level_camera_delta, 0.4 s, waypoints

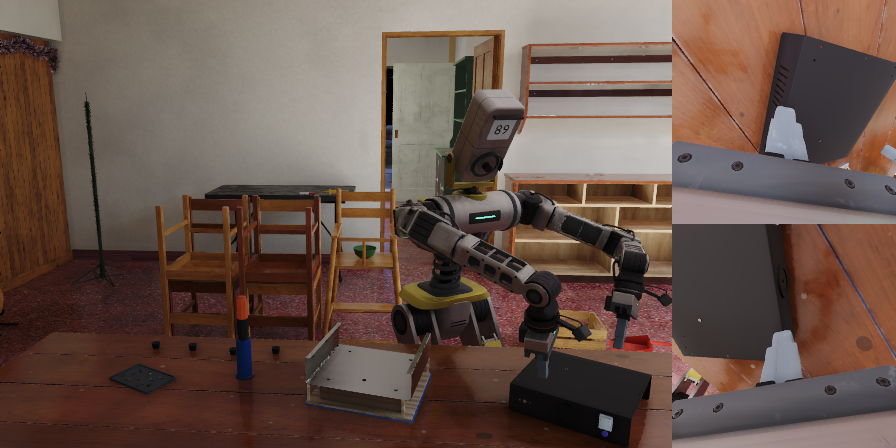R 446 574 1143, 15 97 20, -51 25 -82, 0. L 697 589 1316, -26 90 -34, -55 -43 -72, 0. Base. Camera 702, 0 21 98, 100 1 0

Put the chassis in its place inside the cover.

R500514489502510501500 L500500500500500500501
